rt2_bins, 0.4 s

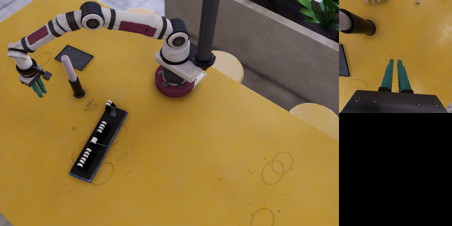R 414 -347 835, 0 -2 -100, 98 18 -1, 11. Camera 673 495 1875, -41 -32 -85, -62 79 0

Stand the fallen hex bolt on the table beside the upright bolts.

0 147 174 121 127 127 213 220
